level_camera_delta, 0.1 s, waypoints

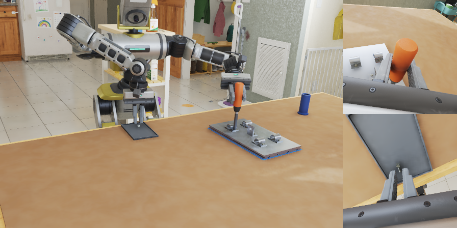R -107 497 1306, 0 100 0, -97 0 -24, 12. L 262 374 1257, 1 38 -93, -100 1 -1, 30. Base. Camera 1285, 2 34 94, 100 -4 0

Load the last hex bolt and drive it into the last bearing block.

R499500502500499500500 L500508499501500501490 B500500500
